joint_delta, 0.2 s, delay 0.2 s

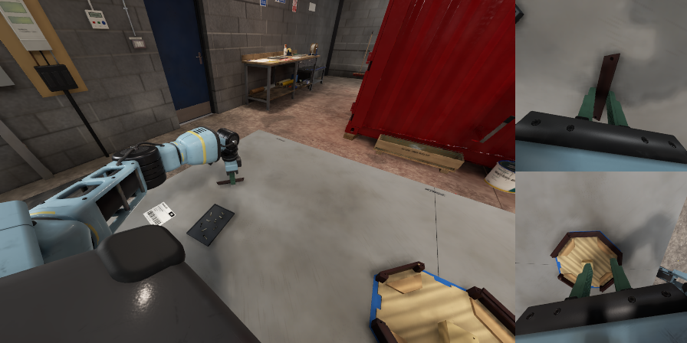R joints 117 67 -65 110 -83 111 -63, 449 -371 257, 0 0 -100, -96 -29 0, 33. L joints 99 52 -75 55 -100 82 145, 593 509 12, 0 0 -100, 60 80 0, 21. Torso joints 372. Base. Head 38 38. Camera 195 53 526, 62 48 -62, 62 -79 0

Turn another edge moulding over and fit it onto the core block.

R499494502500504495512501 L502501500502500502496490 B500500500
